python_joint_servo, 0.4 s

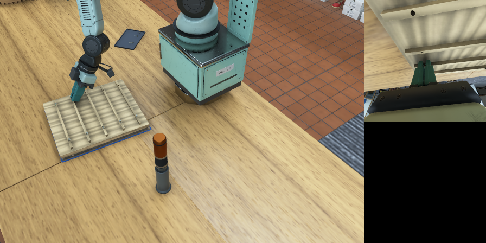R joints 47 59 26 128 13 -33 -46, 432 -183 47, 51 -7 -85, 9 100 -3, 6. Camera 645 818 912, -39 -57 -73, -82 57 -1
arm.servo_j([0.828, 1.032, 0.461, 2.227, 0.224, -0.574, -0.811])
arm.gripper.move(0.006)

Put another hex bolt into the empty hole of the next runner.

arm.servo_j([0.826, 1.037, 0.458, 2.223, 0.225, -0.572, -0.812])
arm.gripper.move(0.021)
